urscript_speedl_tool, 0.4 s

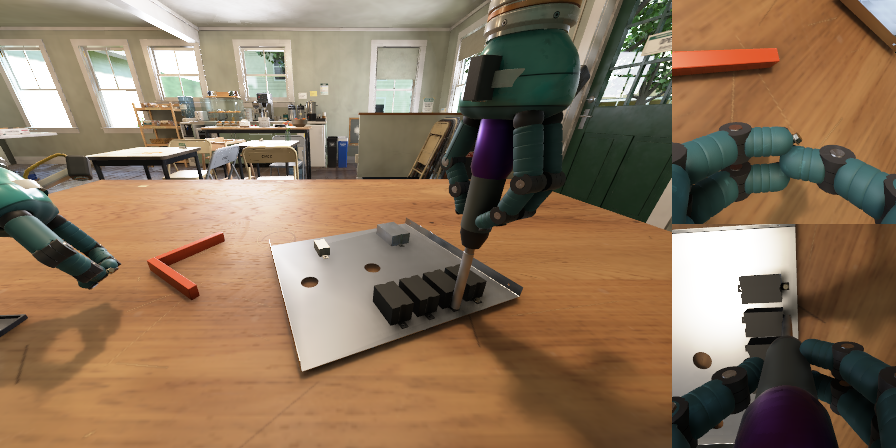R 153 88 242, 1 100 2, 35 2 -94, 20, tips 0 -19 145, 12 18 146, -12 18 146. L -269 173 229, 61 79 -3, 57 -46 -68, 0, tips 0 6 128, 12 -4 130, -12 -4 130. Base. Head 0 24. Camera 236, 0 41 91, 100 0 0

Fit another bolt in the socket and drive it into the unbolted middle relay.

speedl(in_tool([-0.002, -0.001, 0.008, 0.00, 0.00, 0.00]), a=5) # right
rq_move(246) # right
set_thumb([0.000, 0.000, 0.000]) # right
set_index([0.000, 0.000, 0.000]) # right
set_middle([0.000, 0.000, 0.000]) # right
speedl(in_tool([0.070, 0.036, 0.049, -0.20, 0.35, -0.19]), a=5) # left
rq_move(255) # left
set_thumb([0.000, 0.000, 0.000]) # left
set_index([0.000, 0.000, 0.000]) # left
set_middle([0.000, 0.000, 0.000]) # left
set_base([0.000, 0.000, 0.000])
set_head([0.00, 0.00])
